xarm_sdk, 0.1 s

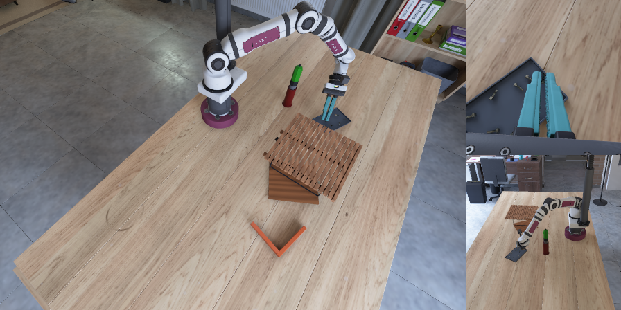R 407 215 44, 23 -66 -72, -95 -33 -1, 6. Camera 410 -489 725, -28 41 -87, 82 57 0
arm.set_servo_cartesian([407.4, 214.8, 43.6, -179.2, -44.3, -71.6])
arm.set_gripper_position(65)

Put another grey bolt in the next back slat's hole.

arm.set_servo_cartesian([431.1, 195.4, 76.9, -177.7, -34.8, -80.1])
arm.set_gripper_position(2)
